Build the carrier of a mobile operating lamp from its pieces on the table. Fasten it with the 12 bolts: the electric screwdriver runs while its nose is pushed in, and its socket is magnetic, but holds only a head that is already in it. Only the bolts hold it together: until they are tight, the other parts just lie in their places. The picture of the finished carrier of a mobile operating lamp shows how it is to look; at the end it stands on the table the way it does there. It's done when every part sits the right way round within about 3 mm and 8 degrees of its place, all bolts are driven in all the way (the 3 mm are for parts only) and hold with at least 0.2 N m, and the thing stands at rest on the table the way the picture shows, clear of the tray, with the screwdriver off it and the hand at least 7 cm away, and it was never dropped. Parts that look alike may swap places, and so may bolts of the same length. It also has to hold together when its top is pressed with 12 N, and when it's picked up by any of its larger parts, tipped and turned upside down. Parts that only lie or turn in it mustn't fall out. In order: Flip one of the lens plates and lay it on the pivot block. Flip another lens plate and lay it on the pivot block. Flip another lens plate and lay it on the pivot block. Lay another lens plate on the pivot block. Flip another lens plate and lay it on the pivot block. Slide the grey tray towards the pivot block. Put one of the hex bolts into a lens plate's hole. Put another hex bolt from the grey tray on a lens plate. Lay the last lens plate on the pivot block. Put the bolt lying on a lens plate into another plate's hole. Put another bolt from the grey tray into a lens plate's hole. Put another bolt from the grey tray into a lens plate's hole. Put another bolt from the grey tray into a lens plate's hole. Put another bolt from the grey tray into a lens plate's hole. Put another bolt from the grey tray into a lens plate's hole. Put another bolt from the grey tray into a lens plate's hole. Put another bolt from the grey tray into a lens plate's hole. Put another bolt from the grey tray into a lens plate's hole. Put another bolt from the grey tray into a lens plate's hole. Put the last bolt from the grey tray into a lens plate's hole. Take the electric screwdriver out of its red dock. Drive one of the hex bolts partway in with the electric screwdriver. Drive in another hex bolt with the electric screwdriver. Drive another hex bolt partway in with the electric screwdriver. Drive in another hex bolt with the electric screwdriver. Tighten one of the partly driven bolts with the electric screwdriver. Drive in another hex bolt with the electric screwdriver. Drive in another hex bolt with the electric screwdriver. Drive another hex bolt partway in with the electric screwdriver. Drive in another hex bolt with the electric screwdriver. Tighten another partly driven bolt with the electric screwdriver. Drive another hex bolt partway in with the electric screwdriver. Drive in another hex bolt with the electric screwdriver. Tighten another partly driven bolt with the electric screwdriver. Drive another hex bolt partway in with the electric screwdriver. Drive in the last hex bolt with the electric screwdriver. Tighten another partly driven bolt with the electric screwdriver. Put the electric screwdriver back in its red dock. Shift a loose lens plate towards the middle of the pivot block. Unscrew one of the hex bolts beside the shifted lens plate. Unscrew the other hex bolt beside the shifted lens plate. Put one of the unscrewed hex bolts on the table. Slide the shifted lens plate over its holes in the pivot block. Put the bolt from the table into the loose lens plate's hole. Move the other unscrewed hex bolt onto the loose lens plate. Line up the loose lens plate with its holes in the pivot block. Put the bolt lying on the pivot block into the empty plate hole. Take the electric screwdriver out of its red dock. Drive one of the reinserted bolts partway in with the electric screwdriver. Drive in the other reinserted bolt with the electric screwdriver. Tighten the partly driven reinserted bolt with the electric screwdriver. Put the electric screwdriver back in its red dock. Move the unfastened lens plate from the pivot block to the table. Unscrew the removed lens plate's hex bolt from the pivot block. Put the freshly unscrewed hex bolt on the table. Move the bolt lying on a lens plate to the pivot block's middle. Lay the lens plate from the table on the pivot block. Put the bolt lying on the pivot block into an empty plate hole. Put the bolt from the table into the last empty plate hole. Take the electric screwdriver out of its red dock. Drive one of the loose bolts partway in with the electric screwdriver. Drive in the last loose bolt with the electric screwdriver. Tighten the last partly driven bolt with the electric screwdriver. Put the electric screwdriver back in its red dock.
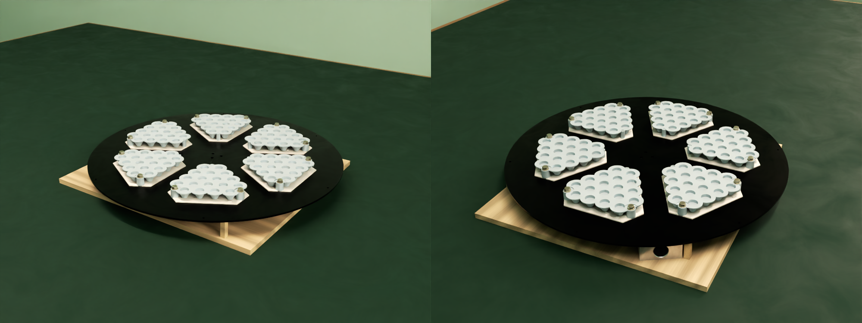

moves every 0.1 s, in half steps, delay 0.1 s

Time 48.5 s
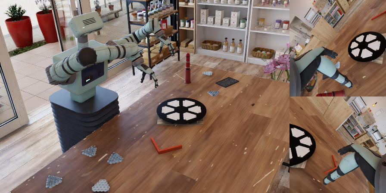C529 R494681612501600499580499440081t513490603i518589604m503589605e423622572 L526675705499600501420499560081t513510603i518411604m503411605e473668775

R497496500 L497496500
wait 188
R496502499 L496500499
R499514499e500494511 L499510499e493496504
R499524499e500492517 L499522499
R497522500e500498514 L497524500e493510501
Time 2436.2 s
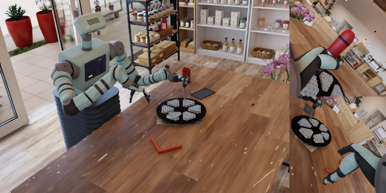C529 R478700599502600500600498496081t513489603i518587605m503589605e394687569 L552711661512500401401492488000t529447586i517470558m505470557e471740743

hold
Li500492489
hold
L500504500
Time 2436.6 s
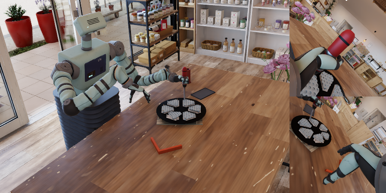C529 R478700599502600500600498495081t513489603i518587605m503589605e394687569 L552711661512500401401491488000t529447586i516470558m505470557e470740743

L499504501i501492489
L499504501
hold
Lt499497498
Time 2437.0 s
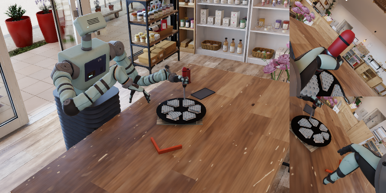C529 R478700599502600500600498495081t513489603i518587605m503589605e394687569 L551711661512500401401491488000t529447586i516470558m505470557e470740743

L501504501
hold
hold
Lt500498499
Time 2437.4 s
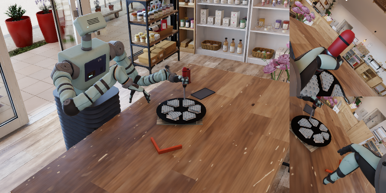C529 R478700599502600500600498495081t513489603i518587605m503589605e394687569 L552711661512500401401491488000t529446586i516470558m505470557e470740743

Lt500499499
L499502501i502492489
L499500501
L500496500500500500500t499498499
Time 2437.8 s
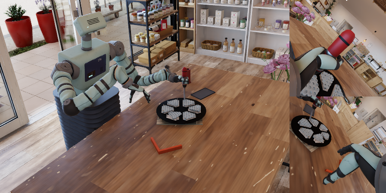C529 R478700599502600500600498496081t513489603i518587605m503589605e394687569 L551711661512500401401491488000t530447586i517470558m505470557e470740743

L500492500
L499488501m499492491
L499486501i501492489
L497482503
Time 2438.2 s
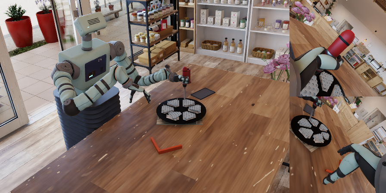C529 R479700598502600500600498496081t513489603i518587605m503589605e394686569 L552710661512500401401491488000t530447586i517470558m504470557e471740742

L496484501m500492491
L496486501
L497488500
hold
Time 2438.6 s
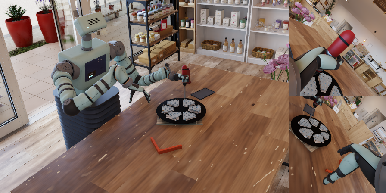C529 R478700599502600500600498495081t513489603i518587605m503589605e394686569 L552707661512500401401491488000t529447586i517470558m504470557e471740742

Lm501492491
hold
hold
hold
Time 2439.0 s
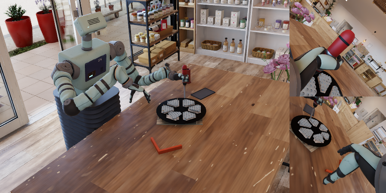C529 R478700599502600500600498496081t513489603i518587605m503589605e394686569 L552707661512500401401491488000t529447586i517470558m505470557e471740742

hold
hold
hold
hold
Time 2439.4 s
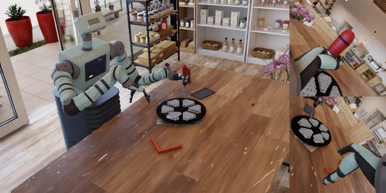C529 R478700599502600500600498495081t513489603i518587605m503589605e394686569 L552707661512500401401491488000t529447586i517470558m505470557e471740742

hold
hold
hold
hold
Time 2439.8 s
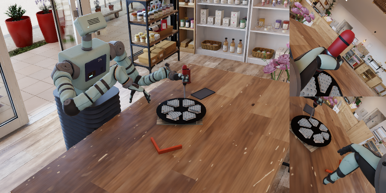C529 R478700599502600500600498495081t513489603i518587605m503589605e394686569 L552707661512500401401491488000t529447586i517470558m505470557e471740742

hold
hold
hold
hold
hold
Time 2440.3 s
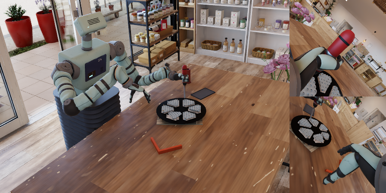C529 R478700599502600500600498496081t513489603i518587605m503589605e394686569 L552707661512500401401491488000t529447586i517470558m505470557e471740742

hold
hold
hold
hold
hold
hold
hold
hold
hold
hold
hold
hold
hold
hold
hold
hold
hold
Li501492489
Lm500492491
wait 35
Li502492489
hold
hold
hold
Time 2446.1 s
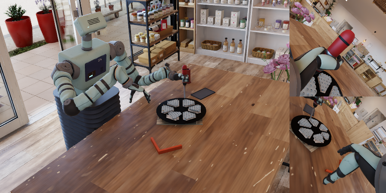C529 R478700599502600500600498496081t513489603i518587605m503589605e394686569 L552707661512500401401491488000t529447586i517470558m505470557e471740742

hold
hold
hold
Li501492489
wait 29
Lm501492491
hold
Li501492489
hold
hold
hold
hold
hold
hold
hold
Lm500492491
hold
hold
hold
hold
hold
hold
hold
Lm500492492
hold
hold
hold
hold
hold
hold
Lm500492491
hold
hold
hold
hold
hold
hold
hold
hold
hold
hold
hold
hold
hold
hold
hold
hold
hold
hold
hold
hold
hold
hold
hold
hold
L499500501
L499504501
L497506500
